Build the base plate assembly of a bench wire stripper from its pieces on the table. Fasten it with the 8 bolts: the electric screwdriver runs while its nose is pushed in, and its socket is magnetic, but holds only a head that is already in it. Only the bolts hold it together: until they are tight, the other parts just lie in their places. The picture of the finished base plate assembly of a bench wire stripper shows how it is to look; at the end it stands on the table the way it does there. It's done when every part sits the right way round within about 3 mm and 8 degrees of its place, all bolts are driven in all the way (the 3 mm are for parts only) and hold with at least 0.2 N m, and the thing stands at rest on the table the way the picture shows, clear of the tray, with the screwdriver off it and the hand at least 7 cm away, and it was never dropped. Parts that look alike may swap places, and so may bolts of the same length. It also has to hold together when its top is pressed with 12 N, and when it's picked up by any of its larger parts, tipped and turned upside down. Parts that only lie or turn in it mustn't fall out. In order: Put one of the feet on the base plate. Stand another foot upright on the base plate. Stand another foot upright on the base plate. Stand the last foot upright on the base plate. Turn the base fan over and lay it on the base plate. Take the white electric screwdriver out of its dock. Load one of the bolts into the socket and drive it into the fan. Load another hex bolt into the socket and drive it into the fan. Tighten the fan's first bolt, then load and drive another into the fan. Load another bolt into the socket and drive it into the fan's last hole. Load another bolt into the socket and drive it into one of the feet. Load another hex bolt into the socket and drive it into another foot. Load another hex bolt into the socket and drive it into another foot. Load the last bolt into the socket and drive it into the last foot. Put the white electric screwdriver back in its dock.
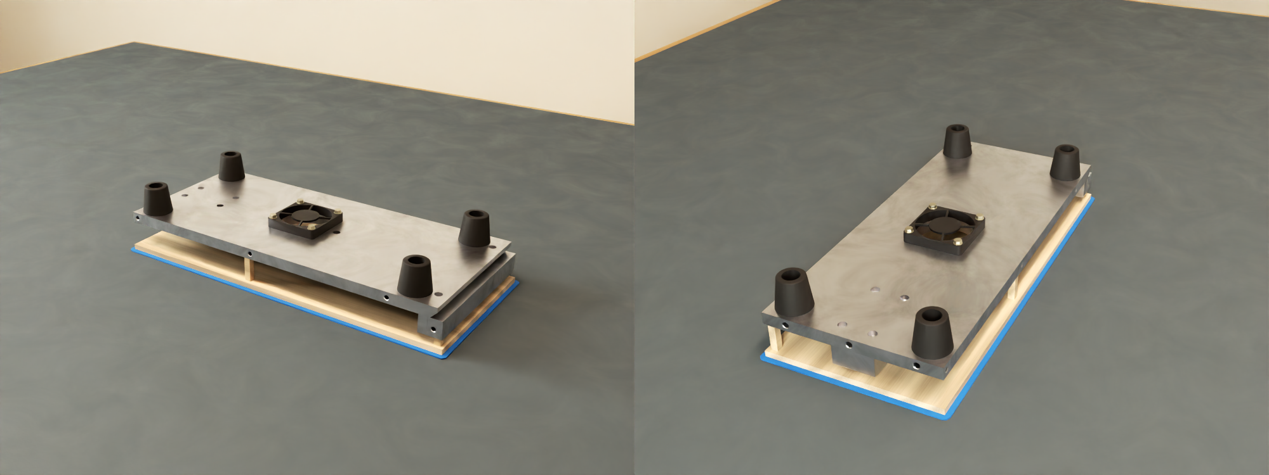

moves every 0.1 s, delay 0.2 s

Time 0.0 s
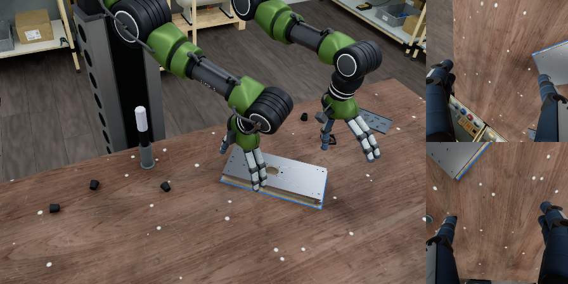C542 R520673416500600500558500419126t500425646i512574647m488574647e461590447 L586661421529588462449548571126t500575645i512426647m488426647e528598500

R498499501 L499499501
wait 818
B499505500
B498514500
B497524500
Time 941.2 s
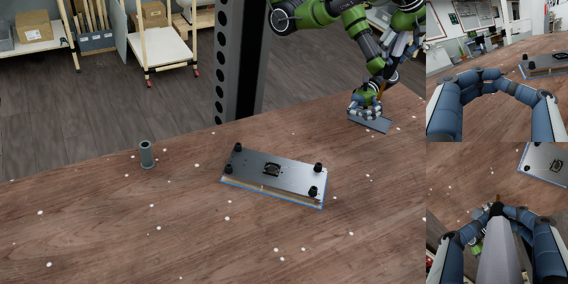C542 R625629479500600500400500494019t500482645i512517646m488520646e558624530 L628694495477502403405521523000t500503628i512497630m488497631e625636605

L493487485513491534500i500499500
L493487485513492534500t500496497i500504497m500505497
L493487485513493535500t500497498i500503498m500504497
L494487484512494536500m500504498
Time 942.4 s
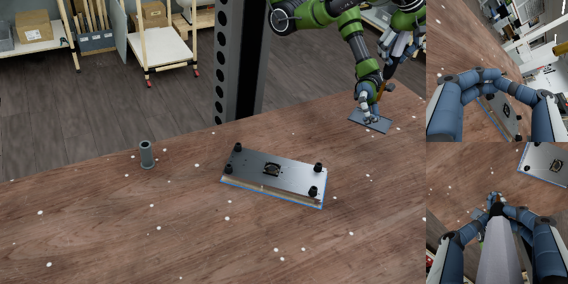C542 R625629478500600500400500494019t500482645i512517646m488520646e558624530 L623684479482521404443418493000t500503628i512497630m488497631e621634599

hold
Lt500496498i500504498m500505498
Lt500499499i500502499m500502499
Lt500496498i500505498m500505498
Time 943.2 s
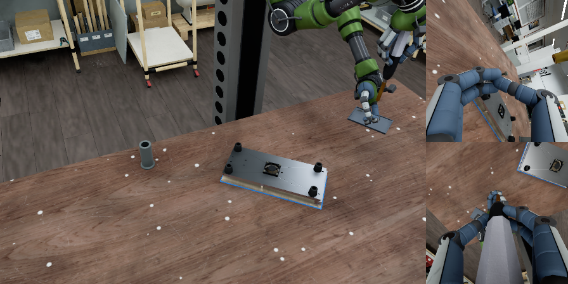C542 R625629479500600500400500494019t500482645i512517646m488520646e558624530 L623683479482521404445417493000t500504629i512496631m488496631e621634599

Lt500498499i500502499m500502499
hold
Lt500495497i500505497m500506497
Lt500499500i500501499m500501499
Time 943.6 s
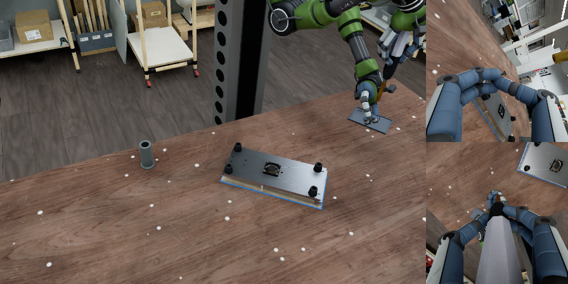C542 R625629479500600500400500494019t500482645i512517646m488520646e558624530 L623683479482521404445417493000t500503628i512497631m488496630e621634599

Lt500500501m500501500
hold
hold
Lt500497498i500504498m500505498
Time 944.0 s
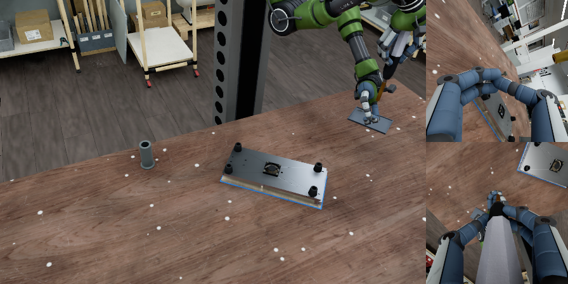C542 R625629479500600500400500494019t500482645i512517646m488520646e558624530 L623683479482521404445417493000t500503629i512496631m488496631e621634599

Lt500498498m500504498
Li500503498
Lt500502501i500499500m500499500
hold
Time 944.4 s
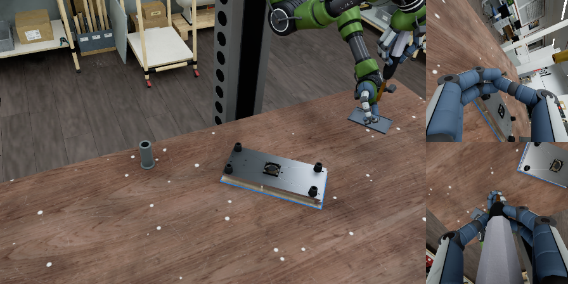C542 R625629479500600500400500494019t500482645i512517646m488520646e558624530 L623683479482521404445417493000t500503628i512497631m488497631e621634599

Lt500501501
Lm500501499
hold
hold
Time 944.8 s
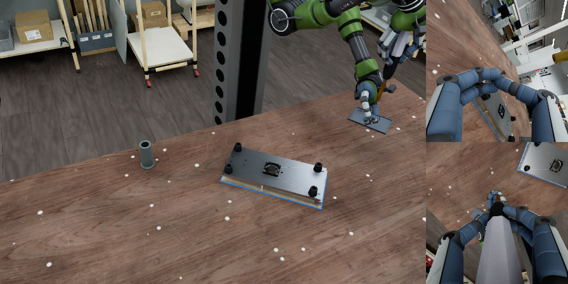C542 R625629479500600500400500494019t500482645i512517646m488520646e558624530 L623683479482521404445417493000t500505629i512496631m488496631e621634599

hold
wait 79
R501501501500500501500
R505508500501499504500
R510516500501499506500
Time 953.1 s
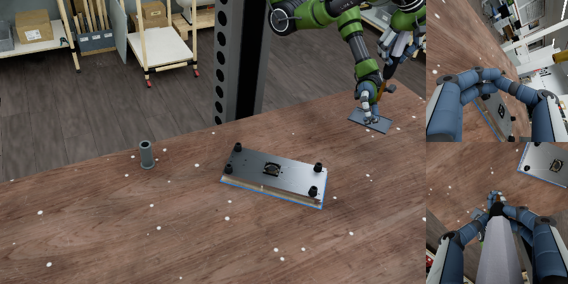C542 R625630478500600500400500494019t500482645i512517646m488520646e558624530 L623683479482521404445417493000t500505629i512496631m488496631e621634599

R513521499501498508500
R514523499501498508500
R513522499501498507500
R511519500501499506500
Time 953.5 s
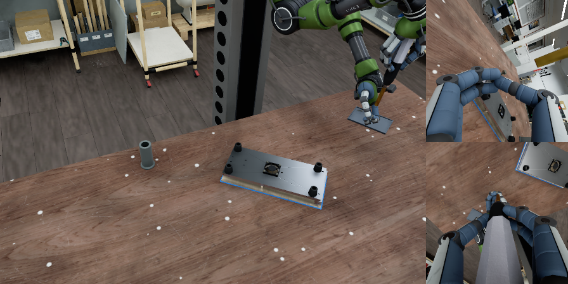C542 R628636478492600501401492492019t500482645i512517646m488520646e562622529 L623683479482521404445417492000t500505629i512496631m488496631e621634599

R506514501501499504500
R501508500
R499504501
L499498501
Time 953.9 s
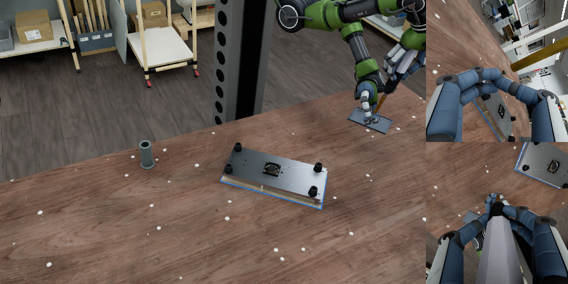C542 R631642478486599503401487491019t500482645i512517646m488520646e564620529 L623683479482521404445417493000t500505629i512496631m488496631e621634599

R499501501
R499501501
hold
hold
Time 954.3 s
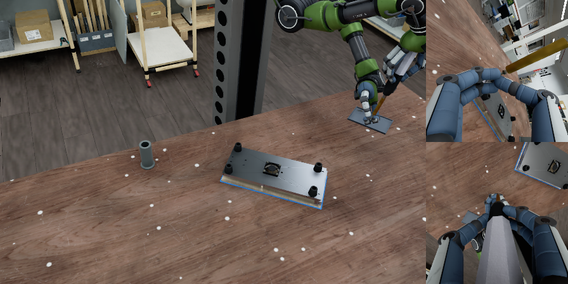C542 R631643477486599503401487491019t500482645i512517646m488520646e564621529 L623683479482521404445417493000t500505629i512496631m488496631e621634599

hold
R499498501
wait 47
R498498501
hold
hold
hold
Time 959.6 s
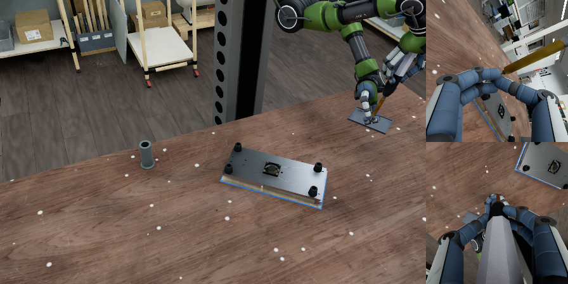C542 R631644477486599503401487491019t500482645i512517646m488520646e563621529 L623683479482521404445417493000t500505629i512496631m488496631e621634599

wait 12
R500497502
hold
hold
hold
R500498501
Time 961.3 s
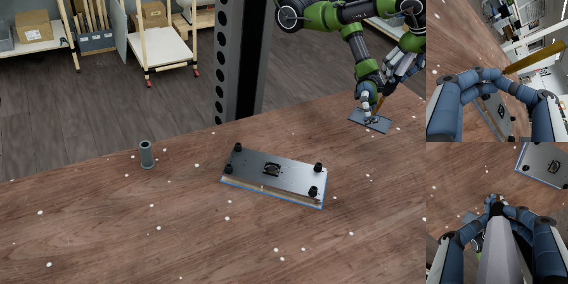C542 R631643477486599503401487491019t500482645i512517646m488520646e563621530 L623683479482521404445417493000t500505629i512496631m488496631e621634599

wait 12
R499499501
R499500501
R499501501
hold
hold
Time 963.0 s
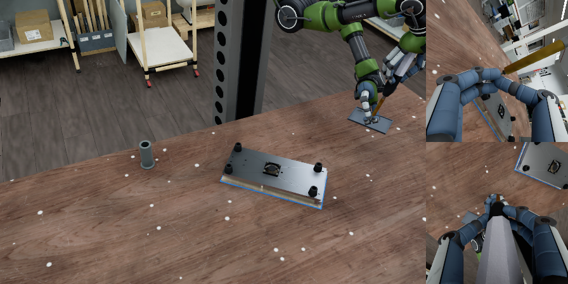C542 R631644477486599503401487491019t500482645i512517646m488520646e563621530 L623683479482521404445417493000t500505629i512496631m488496631e621634599

hold
hold
R499499502500496500500
R499499502501492500500
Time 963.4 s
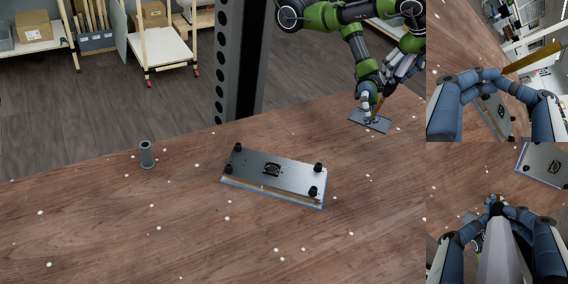C542 R631644477486599503401487491019t500482645i512517646m488520646e563621530 L623683479482521404445417493000t500505629i512496631m488496631e621634599

R499499502500498500500
R500499501499508500500
R500498501499509500500
R500498501499503500500 Lt500498499i500503499m500503499
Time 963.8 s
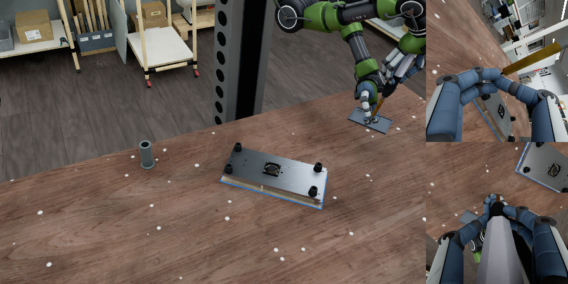C542 R630644477486599502402487487019t500482645i512517646m488520646e563621529 L623683479482521404445417493000t500505629i512496631m488496631e621634599

R500495501500498500500
R501492501
R501488501
R502485501
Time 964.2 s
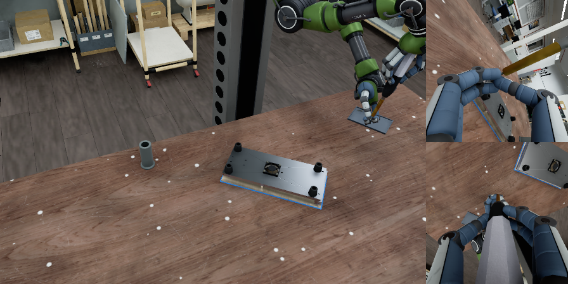C542 R631644477486599502401486491019t500482645i512517646m488520646e563621530 L623683479482521404445417493000t500504629i512497631m488497631e621634599

R502484501
R501484500 Lt500501501i500498500m500499500
R500488500 Li500498500
hold
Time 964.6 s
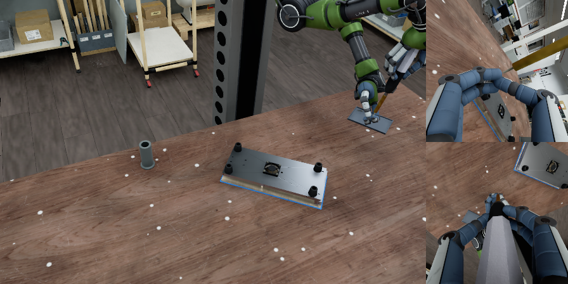C542 R631639477486599502401486491019t500482645i512517646m488520646e565619528 L623683479482521404445417493000t500504629i512498630m488497631e621634599

hold
Lm500501499
hold
hold
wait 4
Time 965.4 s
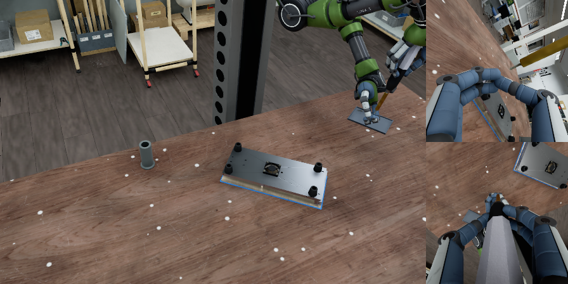C542 R631638477486599502401486491019t500482645i512517646m488520646e565619528 L623683479482521404445417493000t500505630i512496630m488496631e621634599

hold
hold
hold
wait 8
Rt500528485
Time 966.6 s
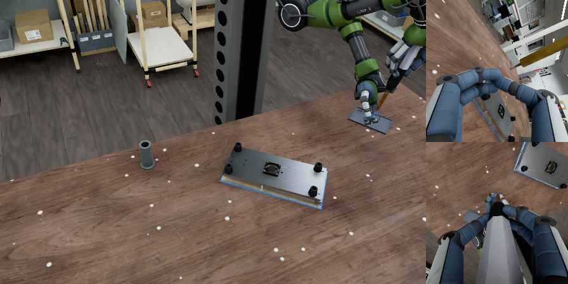C542 R631638477486599502401486491019t500482645i512517646m488520646e565619528 L623683479482521404445417493000t500505630i512496630m488496631e621634599

hold
hold
hold
hold
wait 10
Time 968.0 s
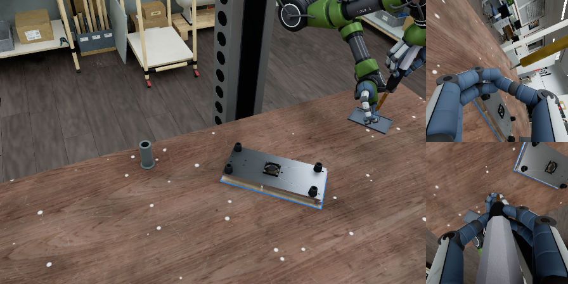C542 R631638477486599502401486491019t500482645i512517646m488520646e565619528 L623683479482521404445417493000t500505630i512496630m488496631e621634599

hold
hold
hold
hold
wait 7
